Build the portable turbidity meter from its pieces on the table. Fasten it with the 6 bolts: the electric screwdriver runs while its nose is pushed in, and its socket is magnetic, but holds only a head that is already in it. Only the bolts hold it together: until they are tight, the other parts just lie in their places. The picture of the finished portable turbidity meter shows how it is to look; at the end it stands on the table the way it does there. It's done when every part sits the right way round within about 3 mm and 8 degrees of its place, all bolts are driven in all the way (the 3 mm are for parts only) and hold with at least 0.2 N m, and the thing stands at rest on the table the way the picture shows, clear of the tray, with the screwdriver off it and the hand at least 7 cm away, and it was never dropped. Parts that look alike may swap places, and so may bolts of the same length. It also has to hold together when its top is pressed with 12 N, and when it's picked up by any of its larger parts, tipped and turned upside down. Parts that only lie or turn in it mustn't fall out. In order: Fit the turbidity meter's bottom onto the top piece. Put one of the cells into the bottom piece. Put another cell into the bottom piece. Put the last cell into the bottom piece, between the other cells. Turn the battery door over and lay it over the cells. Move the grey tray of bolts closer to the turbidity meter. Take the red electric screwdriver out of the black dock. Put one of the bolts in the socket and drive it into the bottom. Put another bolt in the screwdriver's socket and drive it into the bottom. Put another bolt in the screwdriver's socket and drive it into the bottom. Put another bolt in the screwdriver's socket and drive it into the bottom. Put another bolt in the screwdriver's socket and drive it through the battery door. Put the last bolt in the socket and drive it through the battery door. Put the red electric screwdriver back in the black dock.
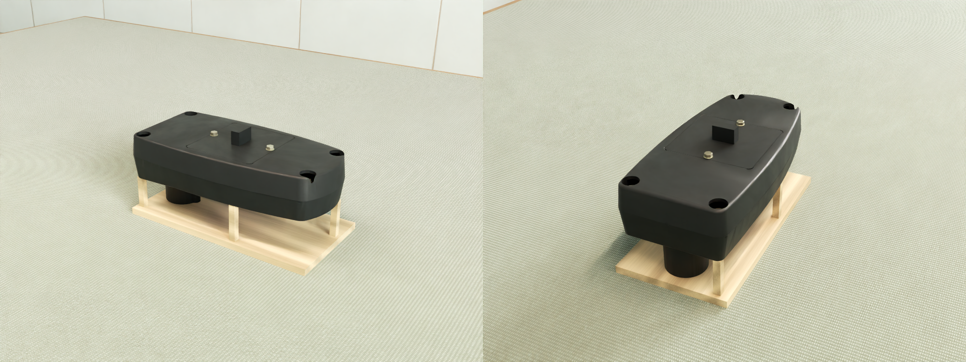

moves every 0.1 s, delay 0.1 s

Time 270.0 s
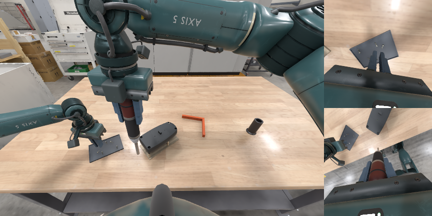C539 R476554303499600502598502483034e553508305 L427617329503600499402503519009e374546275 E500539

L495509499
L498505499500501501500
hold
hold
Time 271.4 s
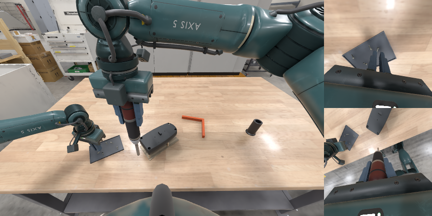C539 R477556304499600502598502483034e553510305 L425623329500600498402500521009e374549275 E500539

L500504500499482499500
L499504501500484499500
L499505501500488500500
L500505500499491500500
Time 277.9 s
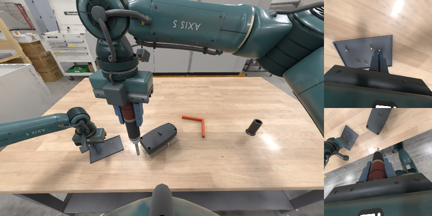C539 R476556304499600502598502483034e553510305 L425627330501600497401501484002e375551276 E500539

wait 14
L501500500500500500509
L501495500
L501489499499499500500
L507482495498498496500
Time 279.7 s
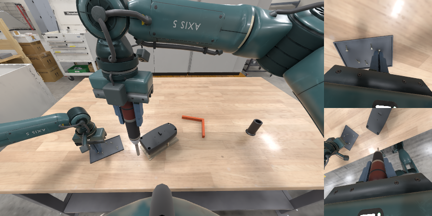C539 R477556304499600502598502483034e553510305 L425626330501600497401501484002e375551276 E500539

L516477490496496492500
L526474483493494487500
L533474478491492483500
L538477475489490481500
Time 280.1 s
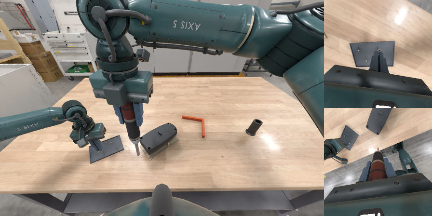C539 R476556304499600502598502483034e553510305 L431616325513599492403511478003e373549274 E500539

L541480473486488479500
L543482472484486477500
L544483472483484475500
L543484474481482474500
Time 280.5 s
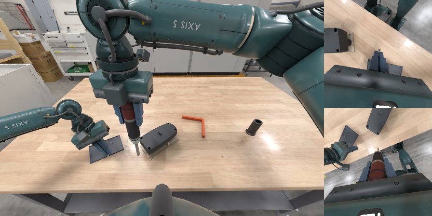C539 R476556304499600502598502483034e553510305 L448607314544587478416532457003e372550271 E500539

L541484477478480474500e495506488
L536485483476479475500
L530486488476479476500
L525489493475479477500
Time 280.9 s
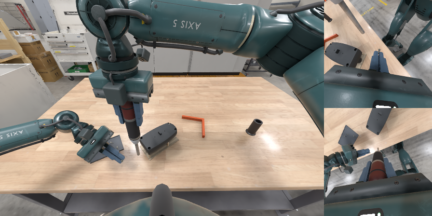C539 R477556304499600502598502483034e553510305 L465599305579556473447539425003e370553266 E500539

L521492499475479478500
L518497504475480480500
L516502506476482482500
L513504506482487487500
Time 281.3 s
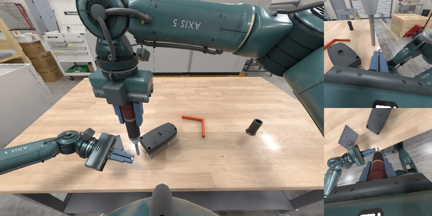C539 R477556304499600502598502483034e553509305 L474596304597518486483516403003e369559262 E500539

L510505505488491492500
L506504503494495496500
L502500501
L500499500
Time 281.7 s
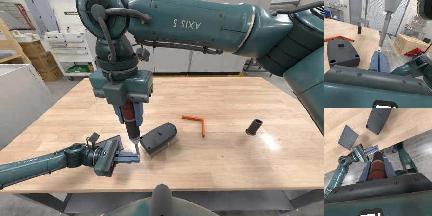C539 R477556304499600502598502483034e553509305 L478599306600503499499497400003e371566261 E500539

L500500500500500500500
hold
hold
hold
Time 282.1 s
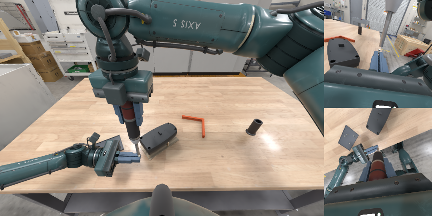C539 R476556304499600502598502483034e553509305 L478599306600503499499497400003e371566261 E500539

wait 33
R500500500
R500503500
R501507500
R501508501
R501506501
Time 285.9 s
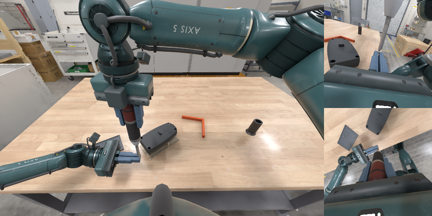C539 R477558304499600502598502483034e554510305 L478599306600503499499497400003e371566261 E500539

R500506500
R500506500
hold
R500503499
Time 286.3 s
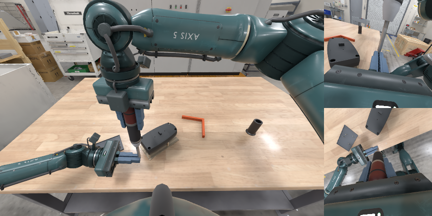C539 R477560304498600502598502483034e554512306 L478599306600504499499497400003e371566261 E500539

R500503499
R500504500
hold
R500503500
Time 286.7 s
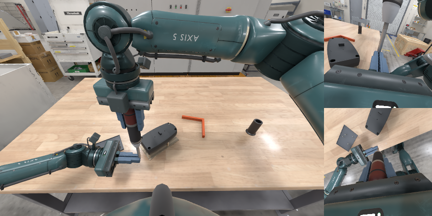C539 R477561304499600502598502483034e554512306 L478599306600504499499497400003e371566261 E500539

L500497500500500499509
L500498500
hold
hold
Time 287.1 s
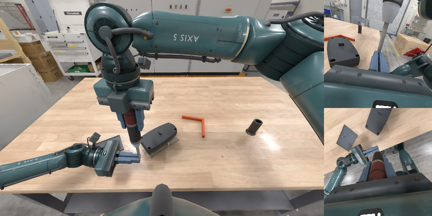C539 R477561304498600502599502483034e554512306 L478599306600504499499497400003e371565261 E500539

hold
hold
R500499500 L500500500500500500500
hold
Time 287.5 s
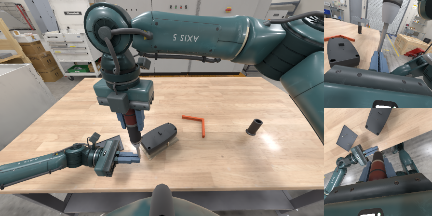C539 R477561304499600502599502483034e554512306 L478599306600504499499497400003e371565261 E500539

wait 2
L500499500
hold
L500498500
hold
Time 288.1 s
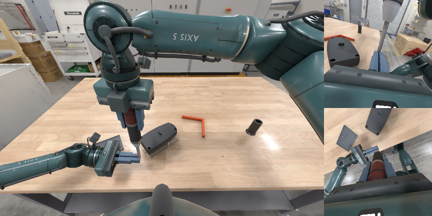C539 R477561304499600502598502483034e554512306 L478599306600504499499497400003e371566261 E500539

hold
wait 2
L500500500500500499515
R500499500 L500500500500500499509
R500497500
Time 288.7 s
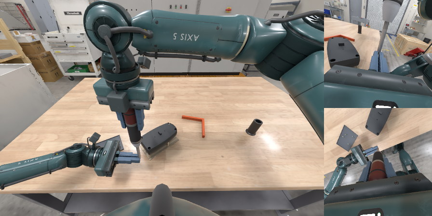C539 R477561304499600502598502483034e554512306 L478599306600504499499497400008e371566261 E500539

R499496499
hold
R500498500
hold
R500495500
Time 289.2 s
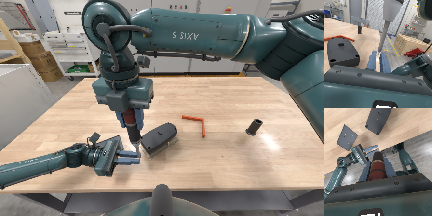C539 R477560304499600502598502483034e554512306 L478599306600503499499497400012e371566261 E500539

R500490499
R502489505 L496500500
R505490513 L489499500
R509499523 L478497504
